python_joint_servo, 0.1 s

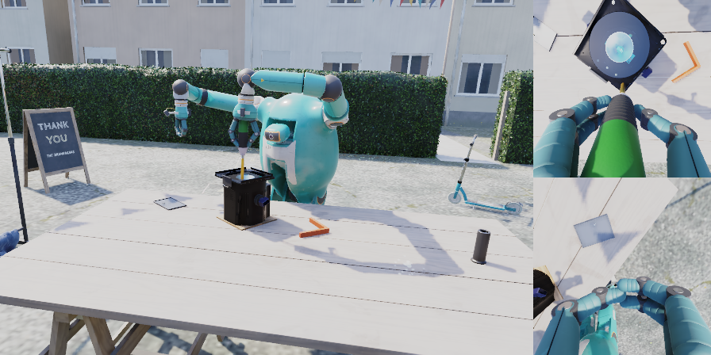R joints 63 89 -40 107 100 -100 147, 393 -390 298, 0 0 -100, -35 -94 0, 0, tips 0 -4 128, 12 3 129, -12 4 130. L joints 110 52 -82 84 110 -90 -8, 500 121 348, 3 -4 -100, -44 89 -5, 26, tips 0 22 144, 12 -22 146, -12 -21 146. Torso joints 488. Base. Camera 1506 1073 587, -74 -62 -26, -64 76 3
right.servo_j([1.097, 1.560, -0.695, 1.875, 1.750, -1.753, 2.560])
right.gripper.move(0.000)
right.move_thumb(0.000, -0.004, 0.128)
right.move_index(0.012, 0.003, 0.129)
right.move_middle(-0.012, 0.004, 0.130)
left.servo_j([1.918, 0.906, -1.429, 1.465, 1.918, -1.573, -0.148])
left.gripper.move(0.026)
left.move_thumb(0.000, 0.022, 0.144)
left.move_index(0.012, -0.022, 0.146)
left.move_middle(-0.012, -0.021, 0.146)
torso.move(0.488)
base.move(0.000, 0.000, 0.000)

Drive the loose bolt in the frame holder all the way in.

right.servo_j([1.096, 1.561, -0.695, 1.875, 1.750, -1.752, 2.559])
right.move_thumb(0.000, -0.002, 0.126)
right.move_index(0.012, 0.001, 0.128)
right.move_middle(-0.012, 0.001, 0.129)
left.servo_j([1.914, 0.906, -1.429, 1.468, 1.915, -1.570, -0.146])
left.gripper.move(0.011)
left.move_thumb(0.000, 0.002, 0.136)
left.move_index(0.012, -0.004, 0.139)
left.move_middle(-0.012, -0.006, 0.140)
